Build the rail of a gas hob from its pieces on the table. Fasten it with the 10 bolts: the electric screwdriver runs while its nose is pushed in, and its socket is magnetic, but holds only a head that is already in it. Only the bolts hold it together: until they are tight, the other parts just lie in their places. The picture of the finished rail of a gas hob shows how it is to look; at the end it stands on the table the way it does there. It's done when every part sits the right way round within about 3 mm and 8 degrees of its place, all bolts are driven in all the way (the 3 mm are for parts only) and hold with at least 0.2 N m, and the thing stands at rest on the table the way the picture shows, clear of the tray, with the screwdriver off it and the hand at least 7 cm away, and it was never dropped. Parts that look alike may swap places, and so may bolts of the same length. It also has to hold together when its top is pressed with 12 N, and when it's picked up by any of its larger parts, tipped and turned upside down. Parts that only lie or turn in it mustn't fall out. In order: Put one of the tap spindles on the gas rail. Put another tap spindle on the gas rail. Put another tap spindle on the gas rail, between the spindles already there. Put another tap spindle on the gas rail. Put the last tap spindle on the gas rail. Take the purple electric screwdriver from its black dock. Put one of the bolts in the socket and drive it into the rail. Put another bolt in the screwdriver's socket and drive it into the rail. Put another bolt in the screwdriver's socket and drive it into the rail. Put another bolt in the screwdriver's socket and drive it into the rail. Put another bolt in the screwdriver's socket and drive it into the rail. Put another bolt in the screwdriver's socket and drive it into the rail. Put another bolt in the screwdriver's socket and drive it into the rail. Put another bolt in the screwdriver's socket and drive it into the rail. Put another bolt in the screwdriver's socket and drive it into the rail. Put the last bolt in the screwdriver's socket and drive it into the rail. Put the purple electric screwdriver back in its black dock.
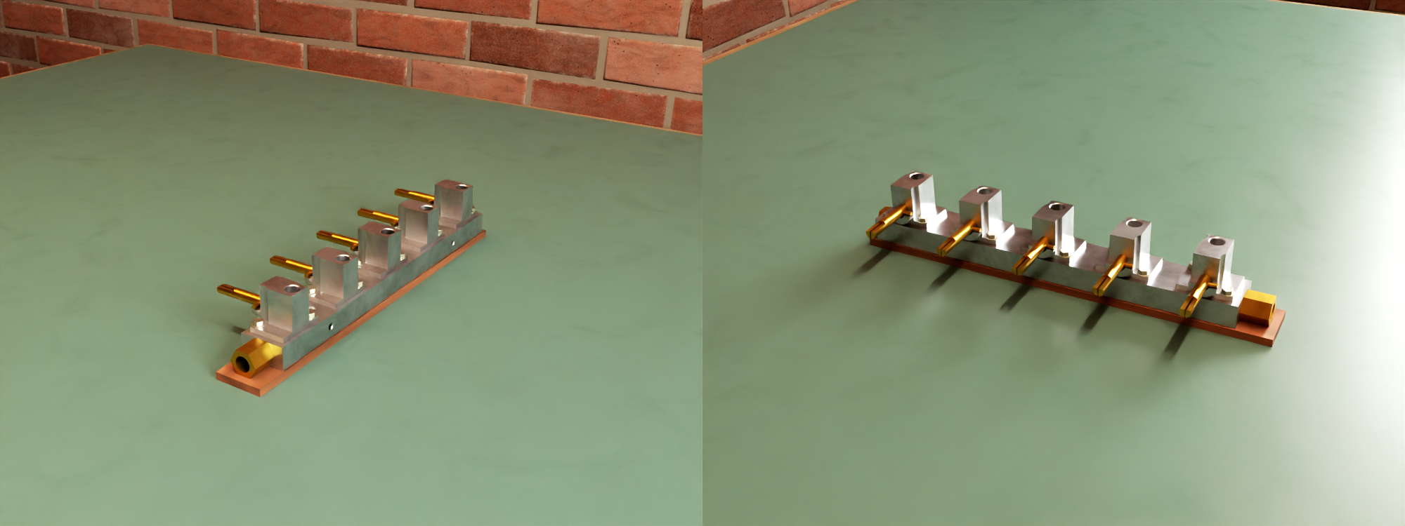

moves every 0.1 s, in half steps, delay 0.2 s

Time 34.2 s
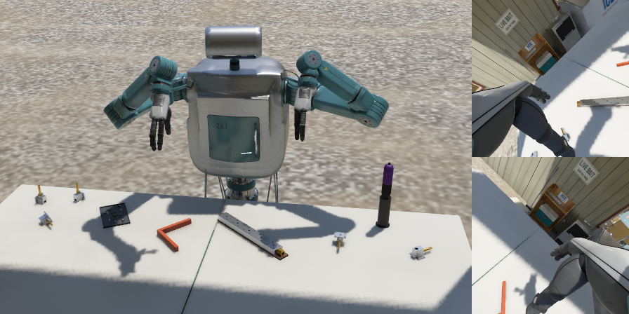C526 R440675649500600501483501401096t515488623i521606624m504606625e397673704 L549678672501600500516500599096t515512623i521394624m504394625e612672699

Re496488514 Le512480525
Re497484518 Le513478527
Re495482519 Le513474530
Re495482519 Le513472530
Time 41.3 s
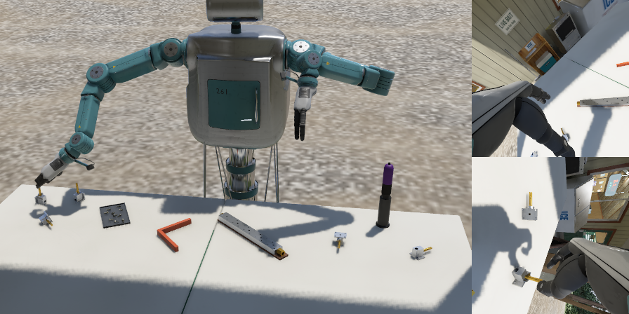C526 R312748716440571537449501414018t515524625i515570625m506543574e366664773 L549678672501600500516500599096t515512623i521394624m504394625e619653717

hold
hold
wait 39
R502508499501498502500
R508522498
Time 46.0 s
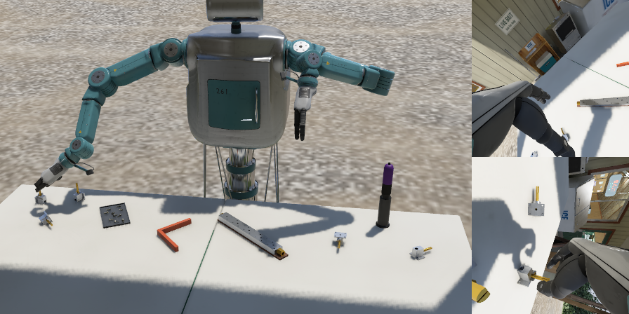C526 R311754716439570537449501414018t515524625i515570625m506543574e367668772 L549678672501600500516500599096t515512623i521394624m504394625e619653717

R486530508
R488518507
R493512504
R497510502
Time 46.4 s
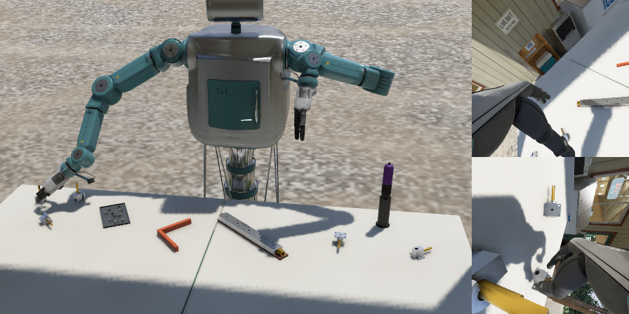C526 R311763717439570536451502413018t515524625i515570625m506543574e371675768 L549678672501600500516500599096t515512623i521394624m504394625e619653717

R497506502
hold
R498500501
Rt500504500i500497500
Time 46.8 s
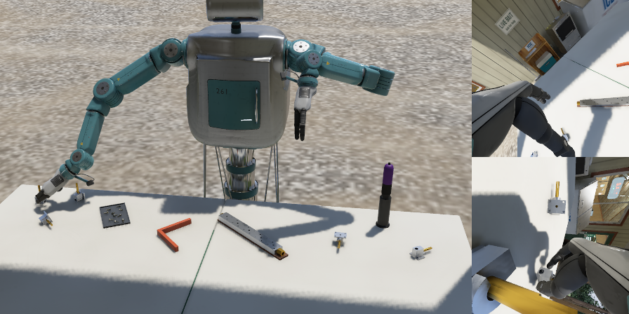C526 R310765717438570536451501413018t515524625i515570625m506543574e372677768 L549678672501600500516500599096t515512623i521394624m504394625e619653717

Rt500504499
Rt501508498i501493498m500500498
Rt501512497i501489497m500500497
Rt501509498i501492498m500500497
Rt500509498i500492498m500500497
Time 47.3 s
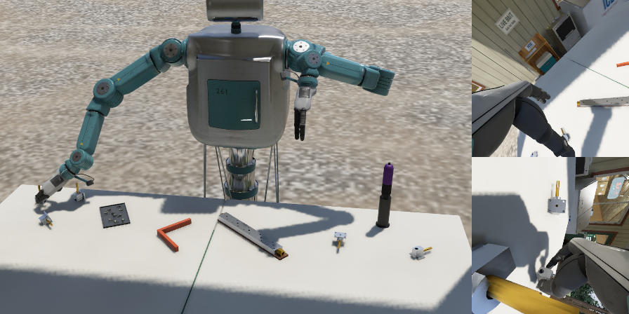C526 R309765717438570536451501413012t515528624i516566625m506543574e372677768 L549678672501600500516500599096t515512623i521394624m504394625e619653717

Ri501492498m500500497
Rt500509498m500500497
Ri501491498m500500497
Rt501510498m500500497
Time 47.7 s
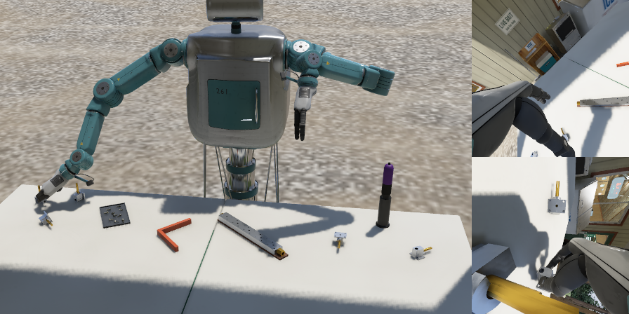C526 R309765717438570536451501413006t516532623i516562624m506544569e372677768 L549678672501600500516500599096t515512623i521394624m504394625e619653717

Rt501510497m500500497
Rt501511497i502490497m500500497
Ri502489497
Rm500501498
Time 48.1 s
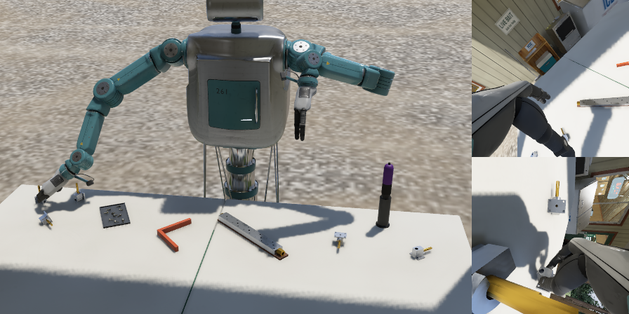C526 R309765717438570536451501413005t516533624i515562625m507544565e372677768 L549678672501600500516500599096t515512623i521394624m504394625e619653717

hold
Rm500501499
R500500500
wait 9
Rt500511497
hold
hold
hold
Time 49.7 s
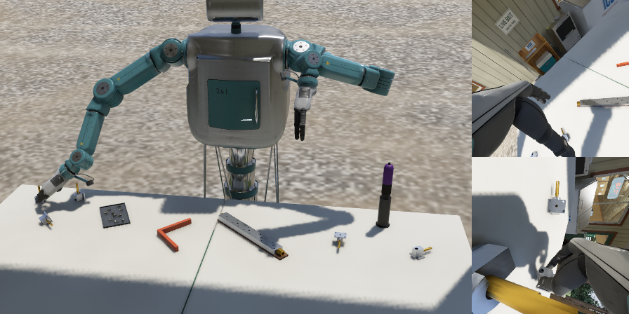C526 R309765717438570536451501413006t516532624i516562625m507545563e372677768 L549678672501600500516500599096t515512623i521394624m504394625e619653717

hold
Rt501511497
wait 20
R500498500
R500488500
R503478501
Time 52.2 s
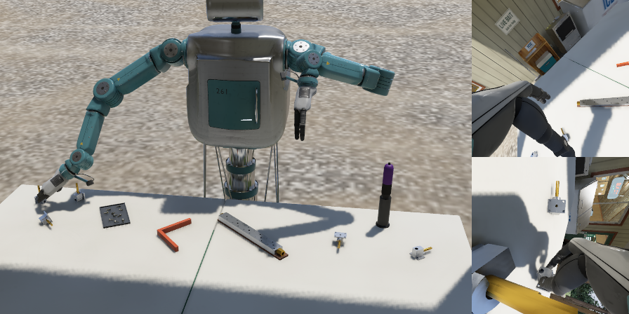C526 R309765717438570536451501413006t515533624i516562625m507545563e372677768 L549678672501600500516500599096t515512623i521394624m504394625e619653717

R514466496501498497500
R533462492503494489500
R560468488504492484500
R585478483506490478500
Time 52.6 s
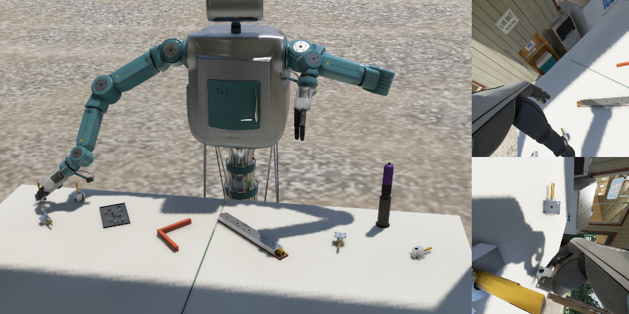C526 R311761717439571535451502413006t515533624i516562625m507545563e369673770 L549678672501600500516500599096t515512623i521394624m504394625e619653717

R599488479507488473500
R602494477509486472500e493476500
R604496476508486470500
R602494477506488471500
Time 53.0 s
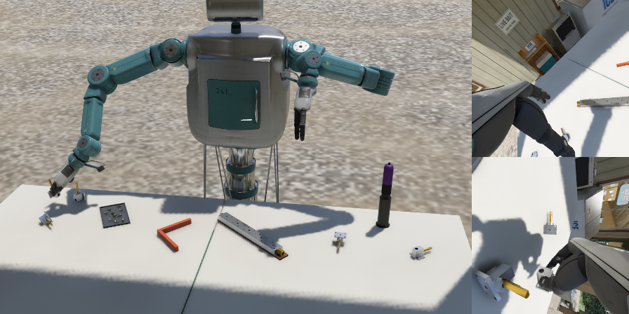C526 R328756714448578534459512409006t515533624i516562625m507545563e366665774 L549678672501600500516500599096t515512623i521394624m504394625e619653717

R602496477506488471500
R600496473506486471500
R595494472506486471500
R590494472506486471500
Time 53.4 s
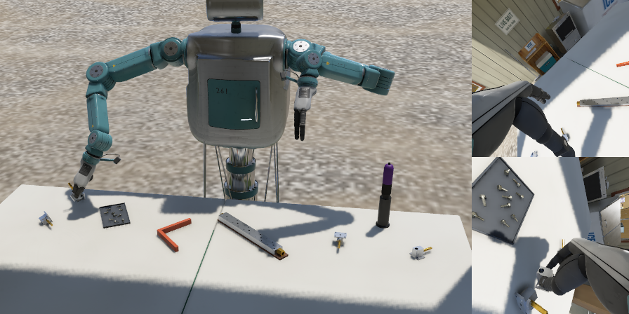C526 R350755709462586534472524407006t515533624i516562625m507545563e365663773 L549678672501600500516500599096t515512623i521394624m504394625e619652717

R593492473504486472500
R598492473504484472500
R598492477504484472500
R599494479504486472500e507512473
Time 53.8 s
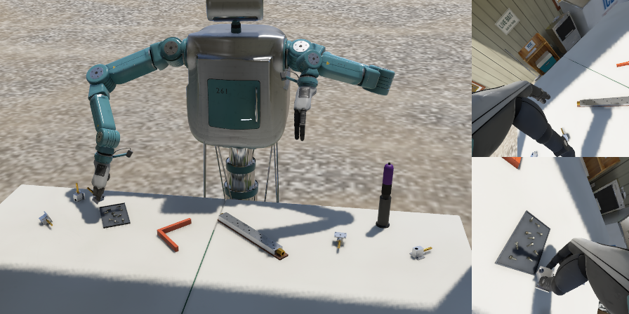C526 R371754703477591534489532406006t515533624i516562625m507545563e366664770 L549678672501600500516500599096t515512623i521394624m504394625e619652717

R598494477503486470500
R599492474503486470500
R599492474502486471500
R600492476502486471500
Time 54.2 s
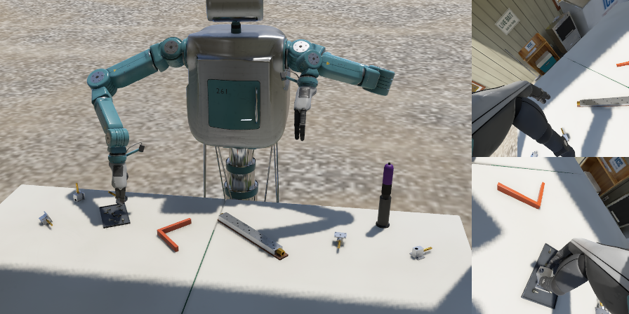C526 R393753698492593535507535407006t515533624i516562625m507545563e368668764 L549678672501600500516500599096t515512623i521394624m504394625e619653717

R596494478502486471500
R596496478502486471500
R598494477502484471500
R598492477500484472500
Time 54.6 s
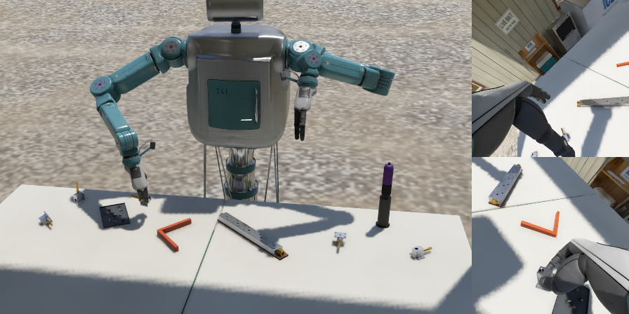C526 R415751693508593536524533409006t515533624i516562625m507545563e372673758 L549678672501600500516500599096t515512623i521394624m504394625e619653717

R598492477500486472500e532526460
R598494477500488472500
R596494478500486472500
R597494480499486470500
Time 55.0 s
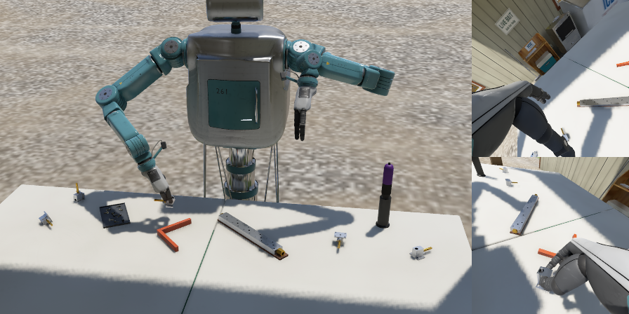C526 R437749688523589539541527413006t515533624i516562625m507545563e379680750 L549678672501600500516500599096t515512623i521394624m504394625e619653717

R598496477499488470500
R601496475499488470500
R602494472499486470500
R598494473498488473500
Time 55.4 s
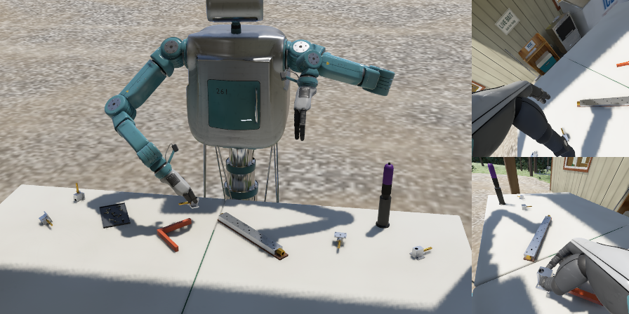C526 R459748683538583542554517418006t515533624i516562625m507545563e389687742 L549678672501600500516500599096t515512623i521394624m504394625e619653717

R584502481497490476500
R565514488498492480500
R537526492498496489500
R516532495
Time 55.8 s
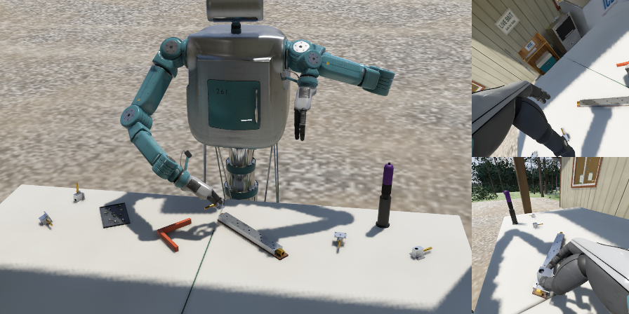C526 R480747678550574545564504423006t515533624i516562625m507545563e405694734 L549678672501600500516500599096t515512623i521394624m504394625e619653717

R505526497499500498500
R502518499
R502510499
R500506500t502510497
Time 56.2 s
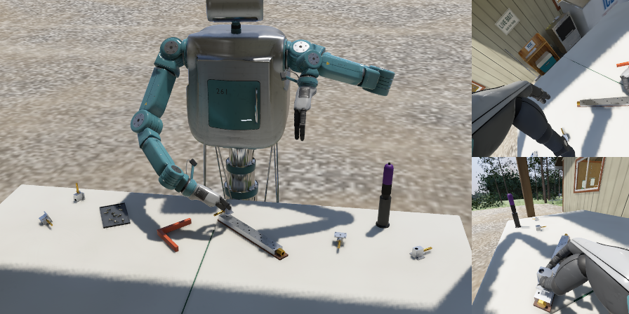C526 R485753677553572546566500425006t515533624i516562625m507545563e413697733 L549678672501600500516500599096t515512623i521394624m504394625e619653717

hold
R500502500
hold
hold
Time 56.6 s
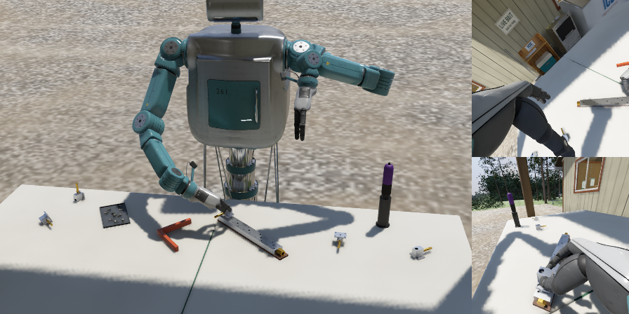C526 R486754677553572546566500424006t515533624i516562625m507545563e414697733 L549678672501600500516500599096t515512623i521394624m504394625e619653717

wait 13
R498500501
R496502505498500501500
R495504508
R497506506499500503500
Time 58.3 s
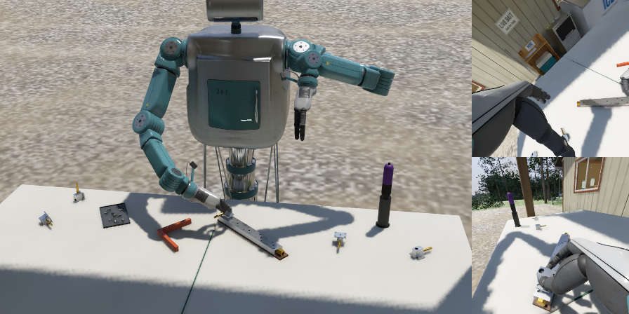C526 R486754677553572545566500424006t516533624i516562625m507545563e414697733 L549678672501600500516500599096t515512623i521394624m504394625e619653717

R498506501
R499506498
R502506499
R500506500
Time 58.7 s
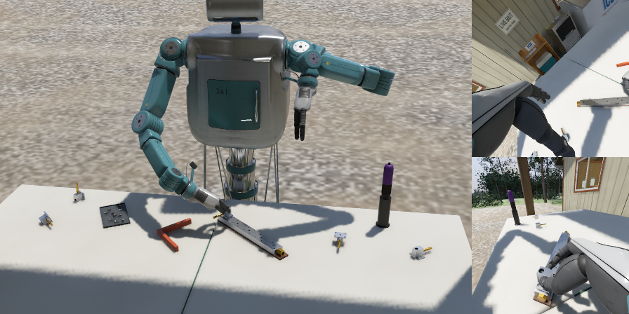C526 R485756678552573545565500424006t516533624i516562625m507545563e413698734 L549678672501600500516500599096t515512623i521394624m504394625e619653717

R500506500
R500504500
R498506501
R498506501
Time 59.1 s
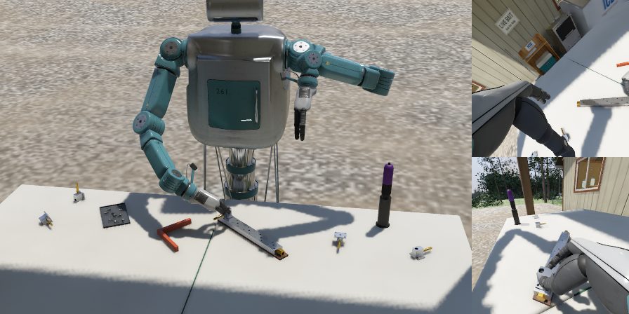C526 R485757678552573545565500424006t516533624i516562625m507545563e414698734 L549678672501600500516500599096t515512623i521394624m504394625e619653717

R500500500t500511497
hold
hold
hold
